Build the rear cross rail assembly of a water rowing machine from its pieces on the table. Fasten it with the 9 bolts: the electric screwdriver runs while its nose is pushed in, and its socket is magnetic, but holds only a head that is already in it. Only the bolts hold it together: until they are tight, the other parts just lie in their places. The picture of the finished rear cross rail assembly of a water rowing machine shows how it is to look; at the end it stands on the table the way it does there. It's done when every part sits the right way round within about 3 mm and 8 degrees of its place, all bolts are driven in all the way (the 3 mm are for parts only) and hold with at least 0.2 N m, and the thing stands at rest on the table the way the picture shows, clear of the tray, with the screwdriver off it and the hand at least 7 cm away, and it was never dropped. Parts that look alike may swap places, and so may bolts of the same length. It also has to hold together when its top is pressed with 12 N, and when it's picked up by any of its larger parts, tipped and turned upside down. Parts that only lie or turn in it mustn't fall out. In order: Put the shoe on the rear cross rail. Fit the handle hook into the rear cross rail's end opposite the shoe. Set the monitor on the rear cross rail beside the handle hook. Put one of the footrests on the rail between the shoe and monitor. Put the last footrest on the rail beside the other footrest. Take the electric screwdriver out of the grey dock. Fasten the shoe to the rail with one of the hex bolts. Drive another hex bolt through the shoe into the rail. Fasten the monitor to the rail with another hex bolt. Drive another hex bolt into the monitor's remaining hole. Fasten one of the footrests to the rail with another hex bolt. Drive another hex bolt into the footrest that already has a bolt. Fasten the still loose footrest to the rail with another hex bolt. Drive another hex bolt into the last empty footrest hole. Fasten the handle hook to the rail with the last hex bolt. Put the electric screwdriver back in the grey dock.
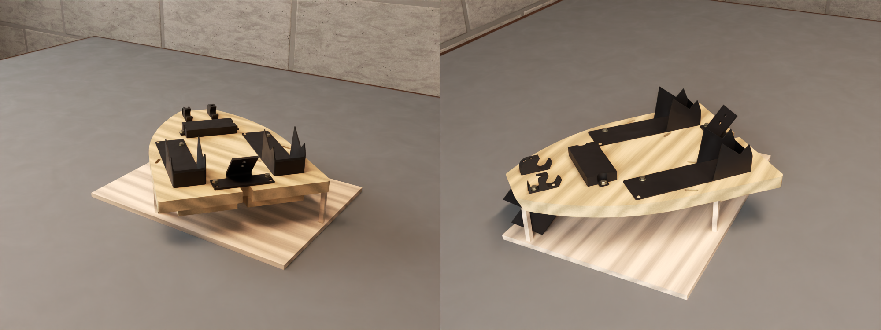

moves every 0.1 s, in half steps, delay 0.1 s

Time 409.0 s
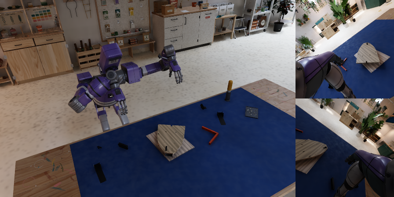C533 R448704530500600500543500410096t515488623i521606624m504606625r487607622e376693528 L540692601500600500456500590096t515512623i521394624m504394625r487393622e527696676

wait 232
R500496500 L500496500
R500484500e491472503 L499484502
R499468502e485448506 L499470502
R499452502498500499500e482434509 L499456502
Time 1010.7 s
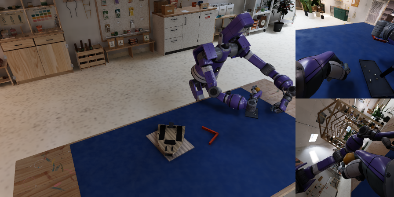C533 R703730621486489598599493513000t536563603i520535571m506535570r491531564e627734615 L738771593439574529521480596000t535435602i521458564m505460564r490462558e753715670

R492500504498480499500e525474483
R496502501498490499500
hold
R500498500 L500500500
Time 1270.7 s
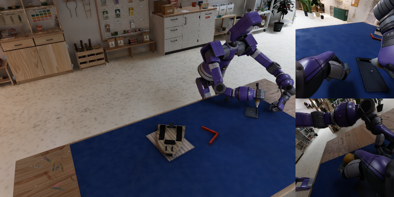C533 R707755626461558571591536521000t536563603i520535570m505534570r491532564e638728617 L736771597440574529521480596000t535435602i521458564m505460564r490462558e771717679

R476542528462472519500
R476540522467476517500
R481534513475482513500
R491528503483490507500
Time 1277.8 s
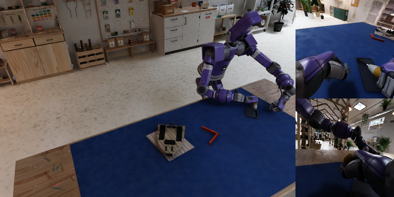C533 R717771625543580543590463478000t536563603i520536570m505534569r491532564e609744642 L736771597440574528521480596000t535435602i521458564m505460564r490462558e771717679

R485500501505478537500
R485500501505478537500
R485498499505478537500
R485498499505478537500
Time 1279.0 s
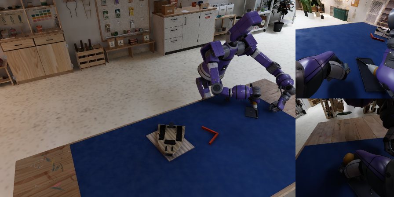C533 R705770626459577549591538516000t536563603i520536570m505534569r491532564e632729618 L736771597440574528521480596000t535435602i521458564m505460564r490462558e771717679

R492494498506484525500m500510492
R494492498r498510491
R497492503
R499488510
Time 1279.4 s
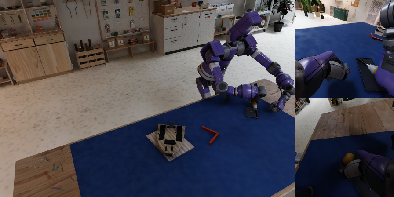C533 R702768625443568546581553524000t536563603i520536570m505534570r491532564e640726616 L736771597440574528521480596000t535435602i521458564m505460564r490462558e771717679

R501484517m501510491
R503480522
R505480525r500509490
R504482527e499496496
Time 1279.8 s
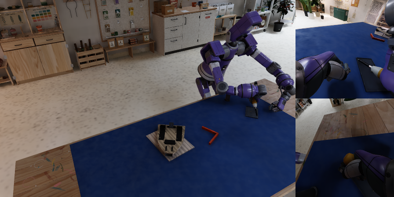C533 R702765628442567546581552526000t536563603i520536570m506535570r490532564e640726616 L736771597440574528521480596000t535435602i521458564m505460564r490462558e771717679

R505486525m500510491r500509489
hold
R501498504500500500500
R500498500i502508486
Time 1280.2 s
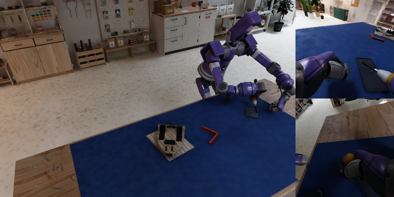C533 R703763633442567546581553526000t536563603i520536570m506534570r491532564e639726616 L736771597440574528521480596000t535435602i521458564m505460564r490462558e771717679

hold
hold
hold
hold
Ri501508486
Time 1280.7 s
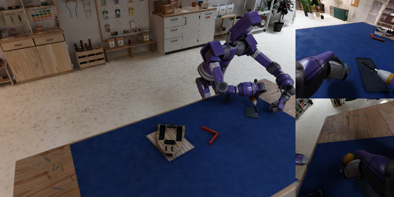C533 R703763633441566547581553526000t536563603i520536570m506534569r491532564e640726616 L736771597440574528521480596000t535435602i521458564m505460564r490462558e771717679

hold
hold
Rr499509489
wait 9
Rm499510491
hold
hold
hold
hold
Rm500510491
hold
R501492498
R499478496501504498500
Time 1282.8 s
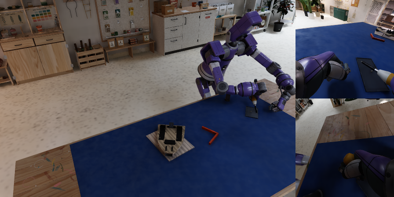C533 R703763633441566547581553526000t536563603i520535570m505534569r491532564e640726616 L736771597440574528521480596000t535435602i521458564m505460564r490462558e771717679

R497464491506510496500m501510492
R492454485515518492500
R487446477525528489500e458496493 L492496498
R478436465532538487500r500509489 L480488496500498500500
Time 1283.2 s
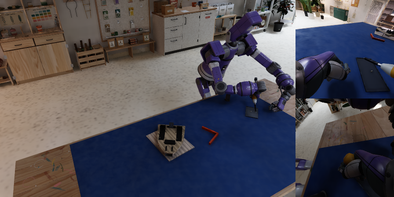C533 R702755631449564557585548523000t536563603i520535570m506534569r491532564e637725615 L736771597440574528521480596000t535435602i521458564m505460564r490462558e771717679

R469432454535542484500 L460476493499496502500
R461432445533542483500 L440464491499494502500
R454434436533544481500 L422454487499492502500
R444436433532546481500 L413450484499490502500
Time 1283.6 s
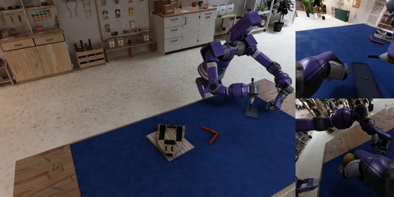C533 R697740622476551582594534506000t536563603i520535570m506534569r491532564e623725614 L727765595438574526518481596000t535435602i521458564m505460564r490462558e771716679

R433440429532546481500 L403450483499490504500
R426444430527544482500 L401456482497490503500e487490475
R423454433523542482500m500510491r499509489 L400464484497490503500
R419458433519540481500 L399464486499490504500
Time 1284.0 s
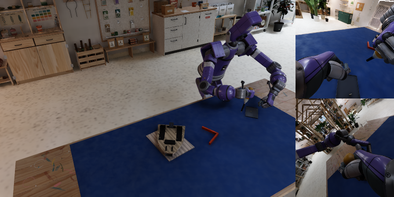C533 R684728607512533594595522480000t536563603i520535570m506534569r491532563e607724618 L707755591435573521511482598000t535435602i521458564m505460564r490462558e769715675

R414460436516540482500 L396466485499490504500
R409462443514538482500e426482533 L394470482499488504500
R407466449512536483500 L395478480499488504500
R407468450510534482500 L394488478499488504500
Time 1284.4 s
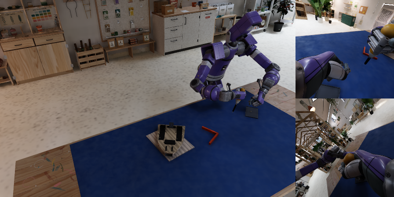C533 R667719594542518589589514456000t536563603i520535570m506534569r491532563e591722624 L685749587432572515504483599000t535435602i521458564m505460564r490462558e762714667

R402470453508534484500m499511492 L390494477497488503500e432506457
R399472461506532483500 L390498481497488503500
R394474465504530482500 L390502481497490503500
R394474470501530484500 L390510481499490502500
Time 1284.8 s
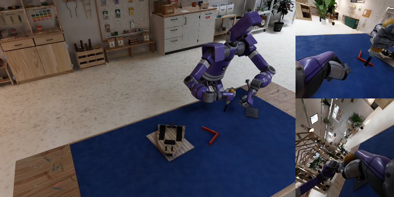C533 R647712584564506576576506435000t536563603i520535570m505534569r491532563e579719633 L662747582429570508497485599000t535435602i521458564m505460564r490462558e749716658

R398476471499528485500 L397516481499488502500e418496467
R404478477499524485500i501508487e489508526 L408520485499488502500e433480467
R421484483498520487500 L428518487497492501500e445478474
R449490490499514491500m500510492 L452512493497494501500e461486485
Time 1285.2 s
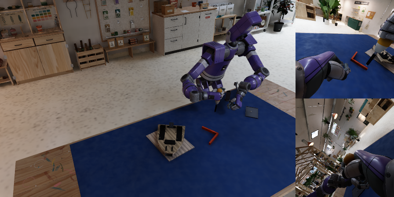C533 R626707578578498562562498422000t536563603i520535570m505534569r491532563e573718640 L641750578428569503490485598000t535435602i521458564m505460564r490462558e732715651

R472494495497508495500 L473508498
R490498499 L490504499
Rm501510492
hold
